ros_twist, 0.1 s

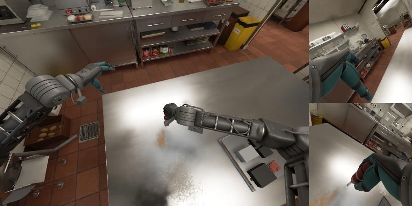R 486 -66 888, -6 4 -100, 96 29 -5, 35, tips 15 22 124, 24 71 125, 7 72 125, -10 40 63. L 567 243 1104, 43 -17 -88, -83 30 -47, 96, tips 15 12 123, 21 -106 124, 4 -106 125, -13 -107 122. Base. Head 3 59. Camera 228 3 1472, 51 2 -86, 4 -100 0

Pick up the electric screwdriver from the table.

right_twist: {linear: {x: 0.000, y: 0.010, z: -0.006}, angular: {x: 0.00, y: 0.00, z: 0.00}}
right_gripper: {position: 0.034}
right_thumb: {thumb_x: 0.000, thumb_y: 0.000, thumb_z: 0.000}
right_index: {index_x: 0.000, index_y: 0.000, index_z: 0.000}
right_middle: {middle_x: 0.000, middle_y: 0.000, middle_z: 0.000}
right_ring: {ring_x: 0.000, ring_y: 0.000, ring_z: 0.000}
left_twist: {linear: {x: 0.000, y: 0.000, z: 0.000}, angular: {x: 0.00, y: 0.00, z: 0.00}}
left_gripper: {position: 0.096}
left_thumb: {thumb_x: 0.000, thumb_y: 0.000, thumb_z: 0.000}
left_index: {index_x: 0.000, index_y: 0.000, index_z: 0.000}
left_middle: {middle_x: 0.000, middle_y: 0.000, middle_z: 0.000}
left_ring: {ring_x: 0.000, ring_y: 0.000, ring_z: 0.000}
cmd_vel: {linear: {x: 0.000, y: 0.000}, angular: {z: 0.00}}
head: {pan: 0.00, tilt: 0.00}
